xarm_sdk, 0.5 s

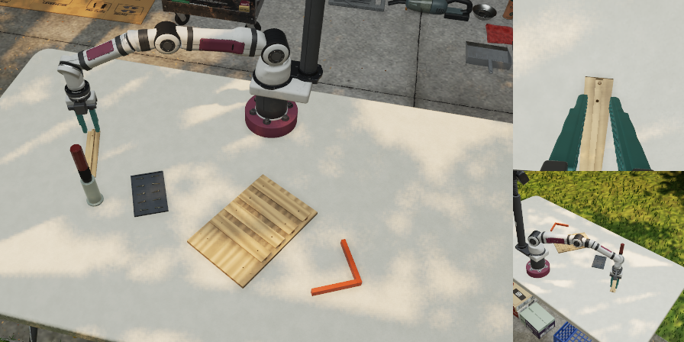R 210 -528 40, 0 0 -100, -34 94 0, 26. Camera 1215 227 1241, -62 -14 -77, -23 97 1
arm.set_servo_cartesian([210.1, -527.8, 40.3, 180.0, 0.0, -160.4])
arm.set_gripper_position(280)

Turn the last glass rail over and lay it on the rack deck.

arm.set_servo_cartesian([210.3, -528.8, 34.3, 180.0, 0.1, -160.2])
